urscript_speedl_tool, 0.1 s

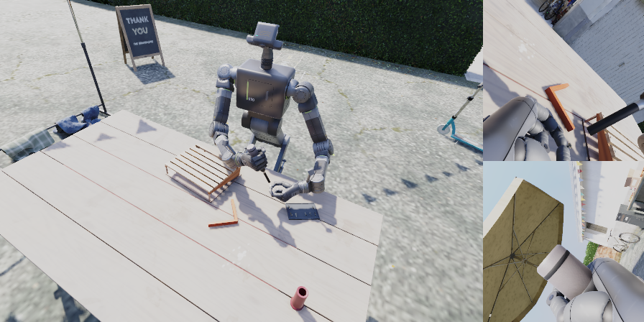R 150 637 821, 85 -52 6, -1 -14 -99, 0, tips 36 65 102, 20 35 72, 5 34 72, -8 29 68, -21 28 67. L 177 854 827, -87 13 48, 45 -22 87, 0, tips 18 -41 105, 19 -53 107, 6 -45 63, -10 -43 56, -22 -42 51. Base. Camera 948, 3 65 76, 100 -5 0

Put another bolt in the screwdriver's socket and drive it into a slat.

speedl(in_tool([-0.002, 0.002, -0.003, 0.00, 0.00, 0.00]), a=5) # right
rq_move(255) # right
set_thumb([0.000, 0.000, 0.000]) # right
set_index([0.000, 0.000, 0.000]) # right
set_middle([0.000, 0.000, 0.000]) # right
set_ring([-0.007, 0.000, 0.009]) # right
set_little([0.000, 0.000, 0.000]) # right
speedl(in_tool([-0.002, -0.003, 0.005, 0.00, 0.00, 0.00]), a=5) # left
rq_move(255) # left
set_thumb([0.000, 0.000, 0.000]) # left
set_index([0.000, 0.000, 0.000]) # left
set_middle([0.000, 0.000, 0.000]) # left
set_ring([0.000, 0.000, 0.000]) # left
set_little([0.000, 0.000, 0.000]) # left
set_base([0.000, 0.000, 0.00])
